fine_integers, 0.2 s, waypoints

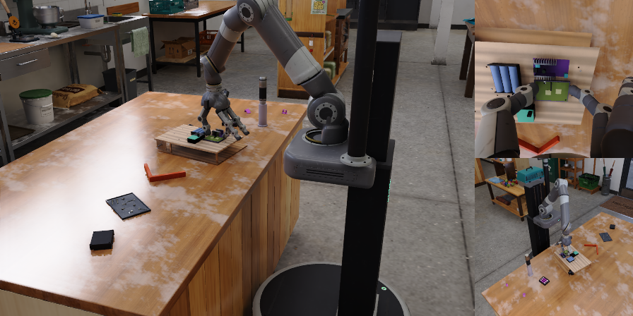R 527 -198 84, -1 -2 -100, -98 21 0, 57, tips 0 -41 176, 30 123 158, 0 39 178, -30 123 158. Base. Camera -170 1495 751, 31 -87 -39, -94 -33 -2
52724,-19760,8395,19640,-24328,147,5723,0,-4114,17568,3034,12344,15820,0,3939,17783,-3034,12343,15821,0,0,0

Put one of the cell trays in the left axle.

52712,-19750,8421,19640,-24329,147,5805,0,-4162,17572,3034,12435,15719,0,3982,17790,-3034,12433,15721,0,0,0
